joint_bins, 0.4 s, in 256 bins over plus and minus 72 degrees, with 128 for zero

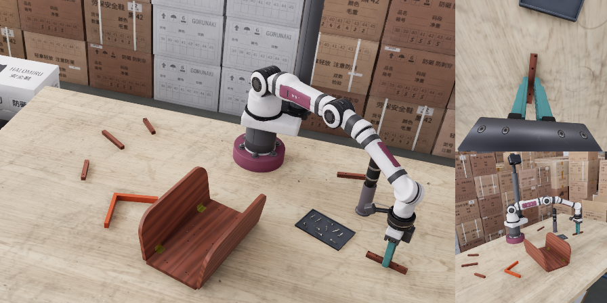R joints -50 75 38 -23 79 -45, 362 437 16, 0 0 -100, -96 29 0, 12. Camera 1606 226 1195, -79 -16 -59, -25 97 7

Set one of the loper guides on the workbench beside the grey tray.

128 127 128 128 129 128 0
